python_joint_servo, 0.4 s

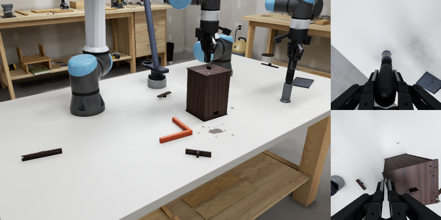R joints 42 4 104 108 90 -28, 344 16 228, 0 0 -100, 94 -34 0, 6. L joints -9 0 114 114 89 -139, 536 355 187, 0 -1 -100, -77 64 0, 33. Camera 1212 -871 544, -72 55 -42, 61 79 0
right.servo_j([0.733, 0.070, 1.808, 1.877, 1.572, -0.493])
right.gripper.move(0.006)
left.servo_j([-0.154, 0.007, 1.985, 1.991, 1.560, -2.423])
left.gripper.move(0.033)

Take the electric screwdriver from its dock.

right.gripper.move(0.007)
left.servo_j([-0.156, 0.006, 1.988, 1.995, 1.557, -2.424])
left.gripper.move(0.024)
